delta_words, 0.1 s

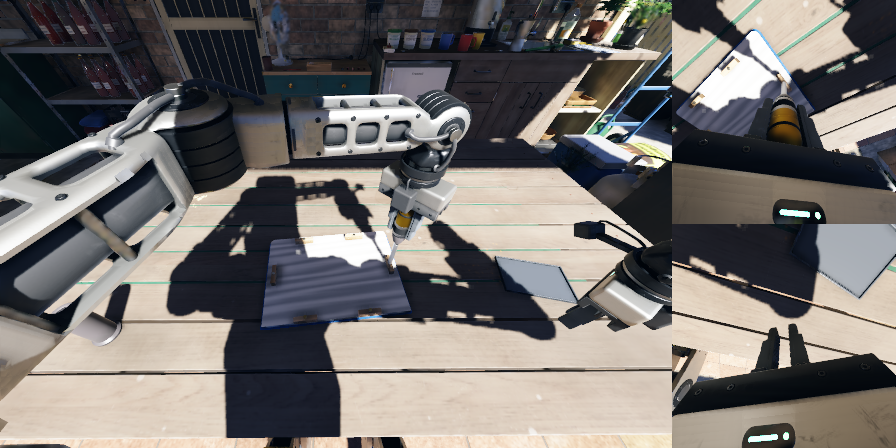R 403 385 144, 0 100 1, 87 -1 49, 14. L 131 332 300, -1 100 -1, 72 0 -70, 32. Base. Head 1 47. Camera 477, 0 73 68, 100 0 0

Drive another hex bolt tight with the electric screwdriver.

R away 1 tipaway 0 L down 6 away 2 tipaway 1 close 12 E500500
